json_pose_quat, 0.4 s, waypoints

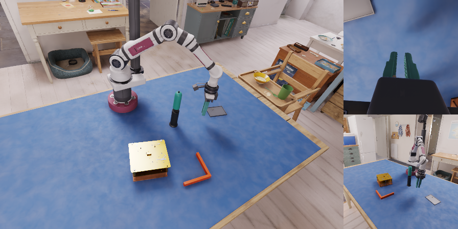R 333 333 84, 5 -7 -100, 82 -57 8, 12. Camera 864 -286 812, -57 43 -70, 51 85 11
{"arm": {"position": [0.333, 0.333, 0.084], "rotation": [0.044, 0.885, 0.463, 0.008], "gripper": 0.012}}

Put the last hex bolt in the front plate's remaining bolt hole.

{"arm": {"position": [0.315, 0.424, 0.034], "rotation": [-0.055, 0.920, 0.370, 0.115]}}
